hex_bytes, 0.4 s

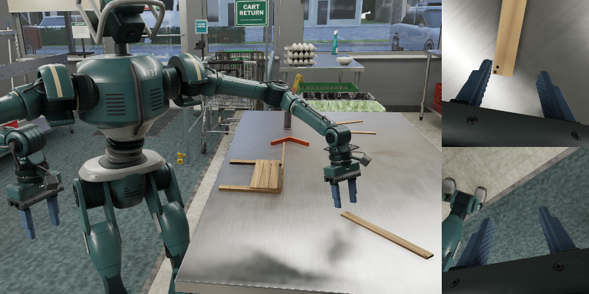R -420 458 826, 0 100 0, -47 0 -88, 56. L 378 575 1155, 12 97 -21, -87 0 -50, 56. Base. Camera 631, -1 32 95, 100 2 0

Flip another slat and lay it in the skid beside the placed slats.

8008008008008008007DE9117B18A480E8FB7E6983800800800
